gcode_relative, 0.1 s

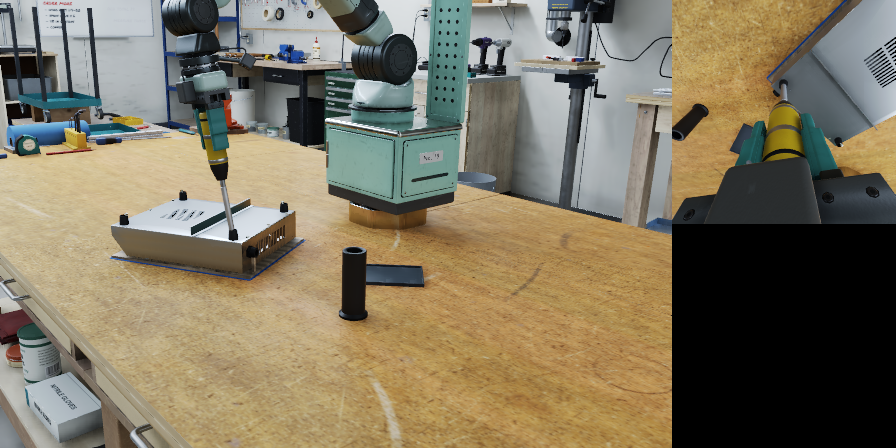R 512 77 1010, -11 11 -99, -7 -99 -10, 36. Camera 1094 1133 1217, -61 -74 -29, -78 63 1

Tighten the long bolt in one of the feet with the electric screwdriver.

G91 G1 X0.0 Y0.3 Z-0.6 A0.0 B0.0 C0.0 S26.3
